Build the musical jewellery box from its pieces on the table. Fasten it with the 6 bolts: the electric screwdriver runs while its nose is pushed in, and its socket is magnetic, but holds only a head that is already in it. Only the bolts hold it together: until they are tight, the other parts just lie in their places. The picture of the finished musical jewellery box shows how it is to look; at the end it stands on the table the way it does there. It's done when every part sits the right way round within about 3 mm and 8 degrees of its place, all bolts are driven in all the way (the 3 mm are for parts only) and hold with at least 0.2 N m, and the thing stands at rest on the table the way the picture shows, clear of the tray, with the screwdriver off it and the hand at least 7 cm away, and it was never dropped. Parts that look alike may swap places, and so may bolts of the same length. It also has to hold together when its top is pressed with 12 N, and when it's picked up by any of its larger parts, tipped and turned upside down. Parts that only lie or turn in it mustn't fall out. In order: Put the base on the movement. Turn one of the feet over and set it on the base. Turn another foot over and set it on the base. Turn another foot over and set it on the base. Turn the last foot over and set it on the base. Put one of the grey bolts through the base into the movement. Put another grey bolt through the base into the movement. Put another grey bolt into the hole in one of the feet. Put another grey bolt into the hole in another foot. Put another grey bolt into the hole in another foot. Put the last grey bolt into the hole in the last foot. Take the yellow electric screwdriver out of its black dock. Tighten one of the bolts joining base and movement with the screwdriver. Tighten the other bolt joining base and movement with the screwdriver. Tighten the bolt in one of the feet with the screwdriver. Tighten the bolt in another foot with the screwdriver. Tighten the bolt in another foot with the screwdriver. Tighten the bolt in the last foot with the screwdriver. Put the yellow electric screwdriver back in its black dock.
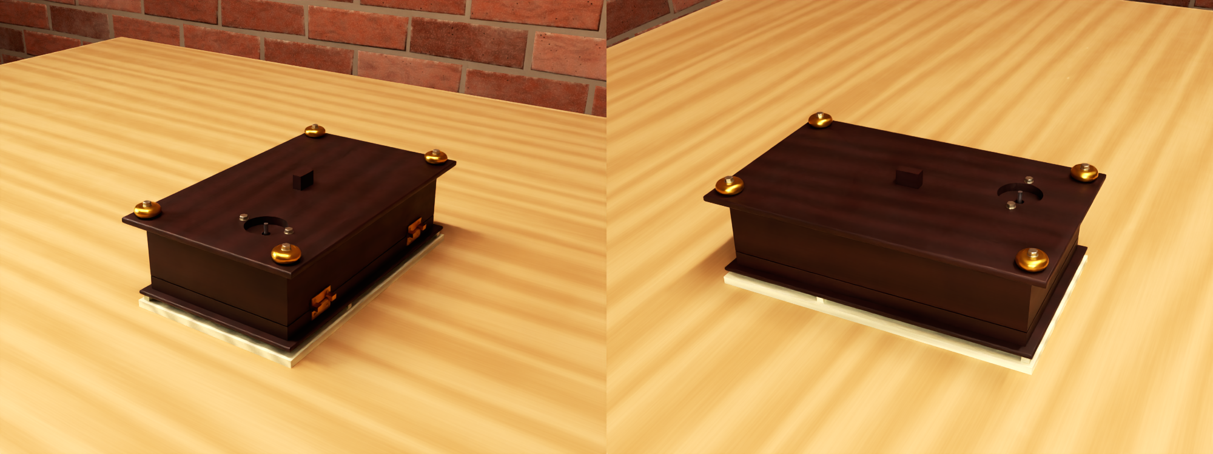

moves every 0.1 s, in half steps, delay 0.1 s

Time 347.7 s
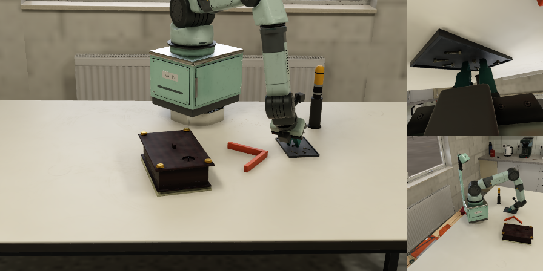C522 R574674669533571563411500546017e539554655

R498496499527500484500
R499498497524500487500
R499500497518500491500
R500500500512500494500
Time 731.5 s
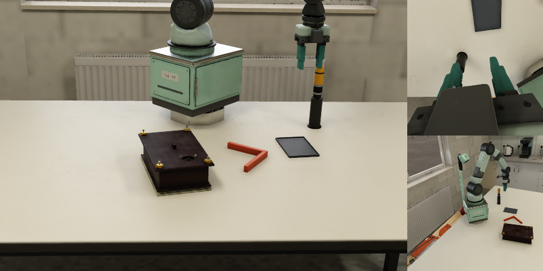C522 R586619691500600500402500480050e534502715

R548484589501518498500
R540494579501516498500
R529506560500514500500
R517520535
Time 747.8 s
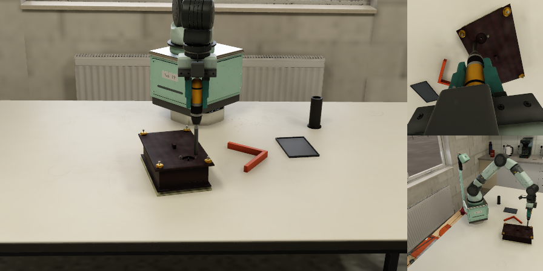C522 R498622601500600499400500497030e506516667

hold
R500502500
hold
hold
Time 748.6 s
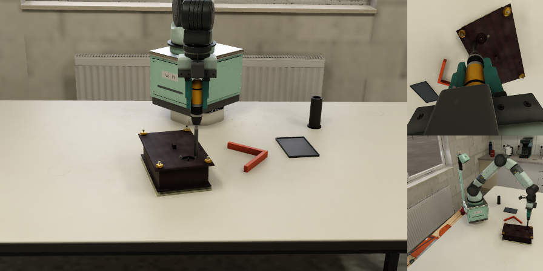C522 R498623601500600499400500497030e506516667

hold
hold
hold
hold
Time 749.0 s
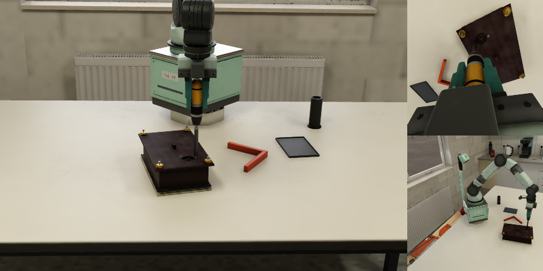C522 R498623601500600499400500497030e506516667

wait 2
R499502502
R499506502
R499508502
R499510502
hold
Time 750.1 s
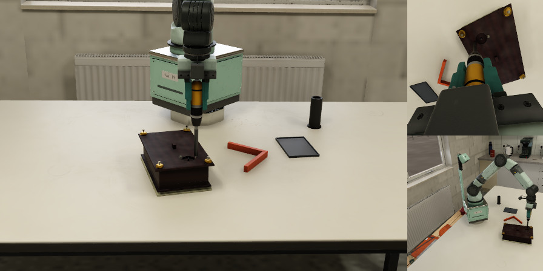C522 R497623601500600499400500497030e505516666

R499510502
hold
R499510502
hold
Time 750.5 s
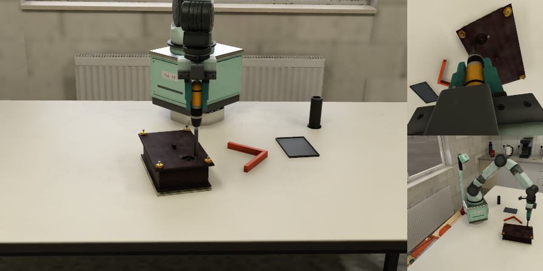C522 R497624601500600499400500497030e505516666

R501510503
hold
R499510502
R499510502
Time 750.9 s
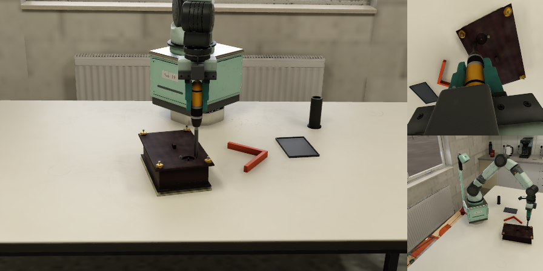C522 R498624601500600499400500497030e506516666

hold
hold
hold
hold
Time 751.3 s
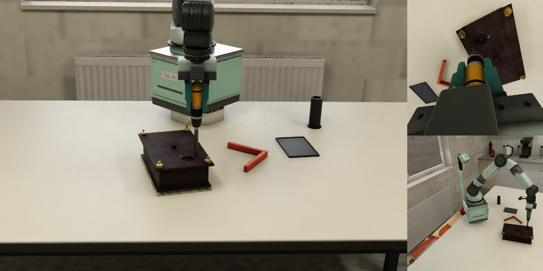C522 R498624601500600499400500497030e506516666

hold
hold
R499510502
hold
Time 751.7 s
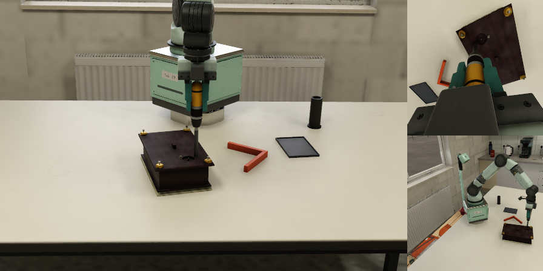C522 R498624601500600499400500497030e506516666

R499510502
R499510502
R499512502
hold
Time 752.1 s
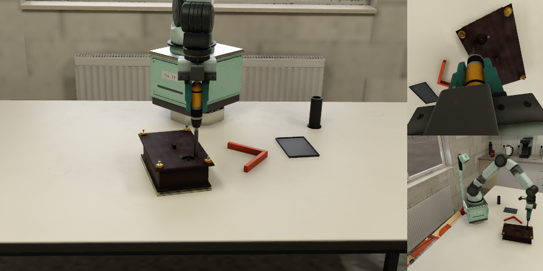C522 R498624601500600499400500497030e506516666

hold
hold
hold
hold
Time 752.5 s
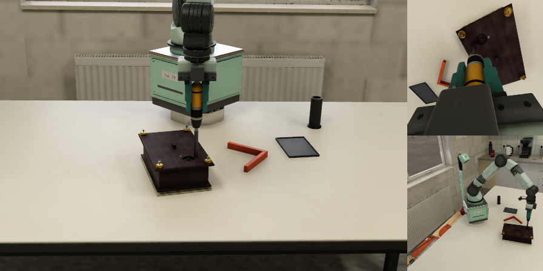C522 R498625601500600499400500497030e506516666

R499512502
hold
hold
hold
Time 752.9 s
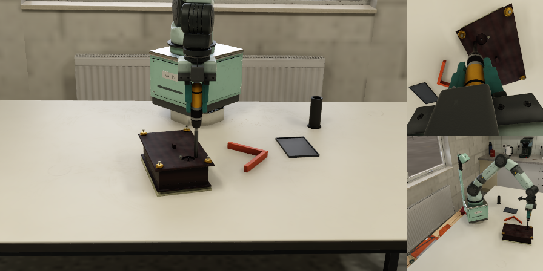C522 R498625601500600499400500497030e506517666

hold
hold
hold
R499512502
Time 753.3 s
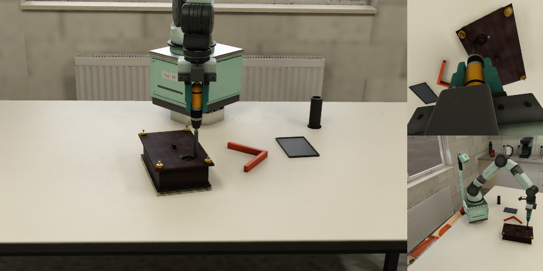C522 R498625601500600499400500497030e506517666

hold
hold
hold
hold
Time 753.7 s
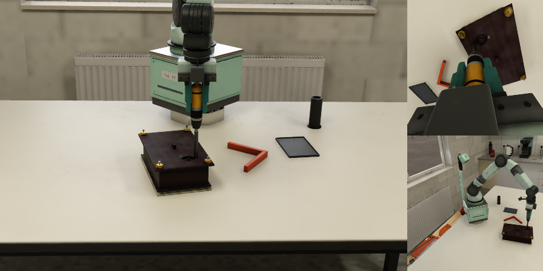C522 R498625601500600499400500497030e506517666

hold
hold
R498512504
hold
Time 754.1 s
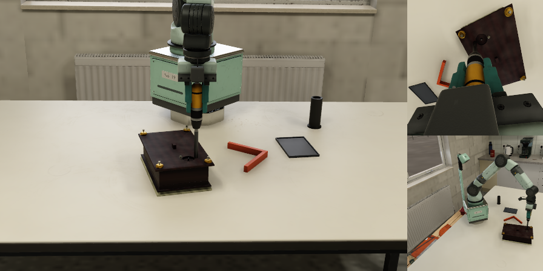C522 R498625601500600499400500497030e506517666

hold
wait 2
Re483502494
hold
R499502502
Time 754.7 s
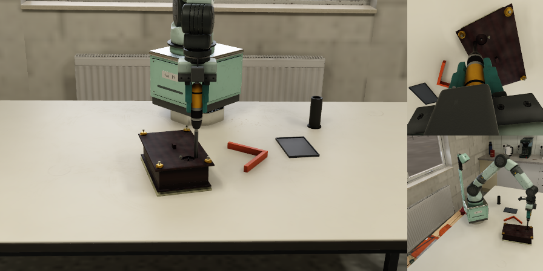C522 R498625601500600499400500497030e504516666

R499484502
R491466496
R476450486
R461450475
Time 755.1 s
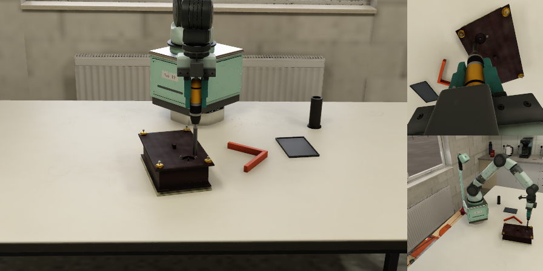C522 R496621600500600499400500497030e503515667

R450464470
R459490474
R478512485
R497520496
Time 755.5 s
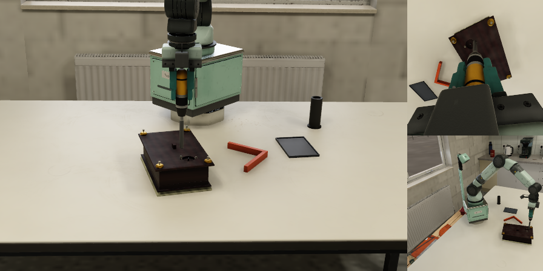C522 R488615595500600499400500497030e499516666

hold
hold
R500498500
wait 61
R501502503
R501510512
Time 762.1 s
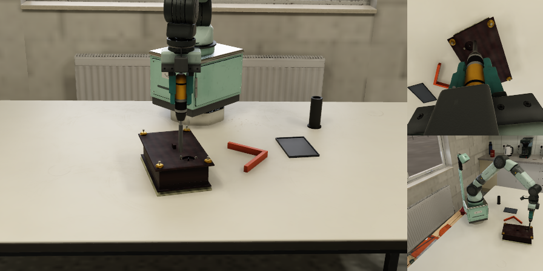C522 R488618595500600499400500497030e498517664

R500516518
R499518515
R499514511
R500510504
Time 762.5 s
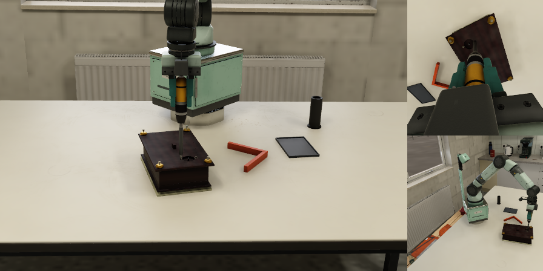C522 R488621598500600499400500497030e499516665

R499506502
R499504502
hold
hold
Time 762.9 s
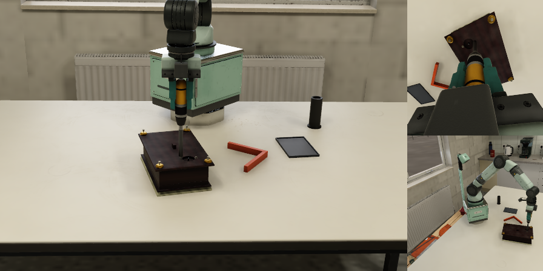C522 R488622598500600499400500497030e498517665

R500504500
hold
hold
hold
hold
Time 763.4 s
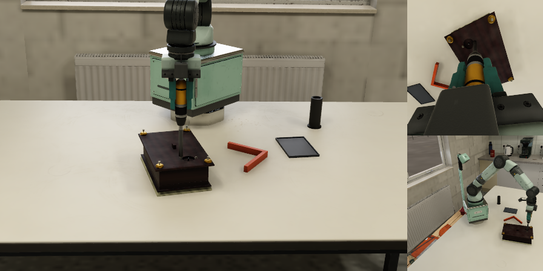C522 R488622598500600499400500497030e498517665

hold
hold
hold
hold
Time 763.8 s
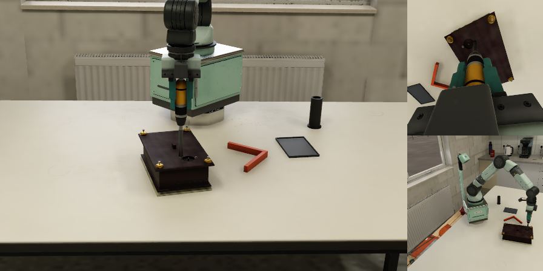C522 R488622598500600499400500497030e498517665

hold
hold
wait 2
R499508502
R501510503
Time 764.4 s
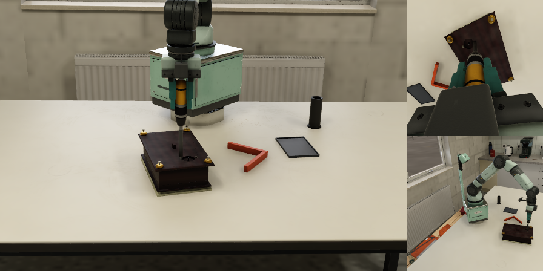C522 R488622598500600499400500497030e498517665

hold
R502508501
R499508502
R499508502
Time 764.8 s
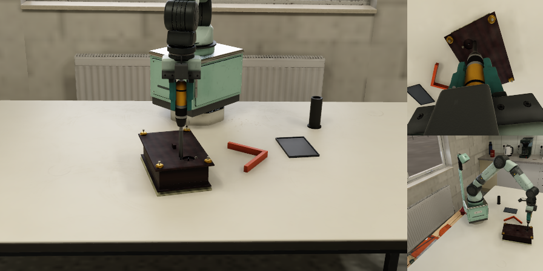C522 R488623598500600499400500497030e499517664

R499508502
R500510500
hold
R499510502
